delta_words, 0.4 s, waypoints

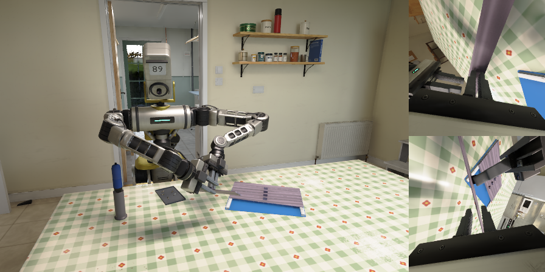R 32 413 836, 69 63 36, 34 -72 61, 21. L 28 442 907, -17 62 -77, 70 63 35, 7. Base. Camera 554, 0 25 97, 100 0 0

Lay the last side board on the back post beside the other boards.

R left 90 up 30 near 20 tipnear 9 ccw 19 tipright 2 open 5 L right 40 up 10 away 10 tipaway 8 ccw 6 tipright 1 close 7 B501500500
